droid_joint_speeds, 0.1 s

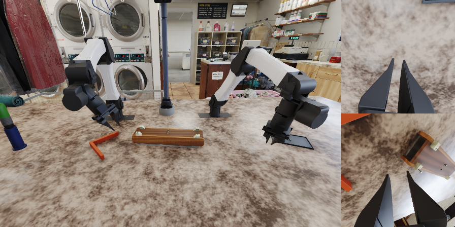R joints 1 10 103 67 57 -38, 338 -225 852, -2 55 -83, -62 65 44, 28. L joints -15 35 76 74 84 -56, 418 413 803, -6 -13 -99, 65 75 -13, 14. Camera 922 -11 1167, -91 4 -41, 5 100 -1

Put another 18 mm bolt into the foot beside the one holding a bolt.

[0.00, 0.00, 0.00, 0.00, 0.00, 0.00, 0.63, -0.41, 0.22, -0.29, 0.17, 0.40, 0.08, 0.81]
